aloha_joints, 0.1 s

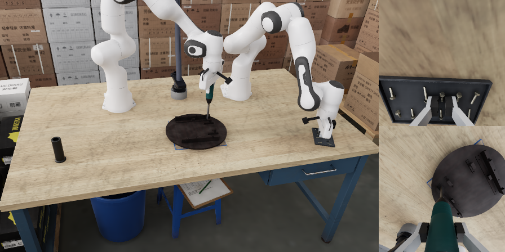R joints 37 4 23 134 -3 42 14, 322 80 207, 1 0 -100, 74 -67 1, 36. L joints -8 37 -17 122 25 25 21, 554 617 16, 0 0 -100, -92 40 0, 9. Camera 1710 -426 961, -80 23 -56, 26 97 4
[-0.133, 0.638, -0.305, 2.132, 0.443, 0.433, 0.368, 0.12, 0.642, 0.076, 0.393, 2.337, -0.055, 0.732, 0.236, 0.46]

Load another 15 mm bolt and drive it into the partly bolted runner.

[-0.133, 0.639, -0.305, 2.131, 0.443, 0.433, 0.368, 0.12, 0.642, 0.084, 0.393, 2.338, -0.057, 0.726, 0.237, 0.33]
